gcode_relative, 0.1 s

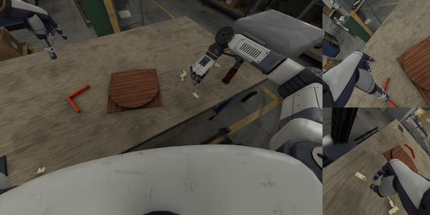R 501 -256 64, 0 0 -100, -47 88 0, 5, tips 15 32 125, 15 61 126, 7 44 72, -10 40 66, -22 39 60. L 539 300 292, 0 0 -100, -100 0 0, 72, tips 15 12 123, 15 -106 124, 6 -43 74, -10 -40 66, -21 -39 60. Base. Camera 116 -9 513, 49 -6 -87, -13 -99 0

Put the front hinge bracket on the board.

T1 G91 G1 X0.0 Y0.0 Z0.0 A0.0 B0.0 C0.0 S5.1
T2 G91 G1 X0.0 Y0.0 Z0.0 A0.0 B0.0 C0.0 S71.4
